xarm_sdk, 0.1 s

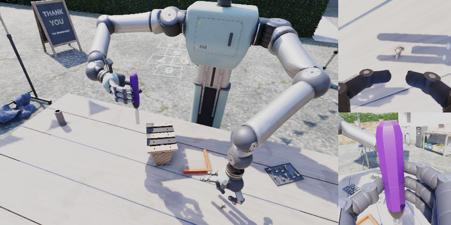R 534 -224 421, 35 94 -2, 94 -35 0, 21, tips 0 -21 145, 23 18 146, 0 18 146, -23 18 146. L 604 177 81, -1 0 -100, 50 86 -1, 17, tips 0 23 129, 23 -103 129, 0 -12 131, -23 -102 129. Base. Camera 1076 85 807, -75 -24 -61, -32 95 3
right.set_servo_cartesian([534.3, -224.5, 420.8, 169.4, -88.9, 80.4])
right.set_gripper_position(142)
right.move_thumb(0.0, -21.0, 144.5)
right.move_index(23.0, 17.8, 145.9)
right.move_middle(0.0, 17.8, 146.2)
right.move_ring(-23.0, 17.9, 146.2)
left.set_servo_cartesian([604.1, 177.4, 80.9, -179.7, -0.3, 149.9])
left.set_gripper_position(116)
left.move_thumb(0.0, 23.1, 129.4)
left.move_index(23.0, -103.0, 128.9)
left.move_middle(0.0, -11.8, 130.9)
left.move_ring(-23.0, -102.3, 129.2)
base.move(0.0, 0.0, 0.0)

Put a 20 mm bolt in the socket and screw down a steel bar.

right.set_servo_cartesian([533.9, -224.4, 421.5, 176.3, -89.0, 73.5])
right.set_gripper_position(44)
right.move_thumb(0.0, 9.8, 128.7)
right.move_index(23.0, 0.7, 139.7)
right.move_middle(0.0, -0.7, 138.6)
right.move_ring(-23.0, -0.7, 138.5)
left.set_servo_cartesian([615.1, 179.2, 75.0, -179.8, -0.1, 149.9])
left.set_gripper_position(58)
left.move_thumb(0.0, 15.4, 129.3)
left.move_index(23.0, -102.3, 129.1)
left.move_middle(0.0, -10.9, 130.9)
left.move_ring(-23.0, -101.8, 129.6)
base.move(0.1, 0.0, 0.0)
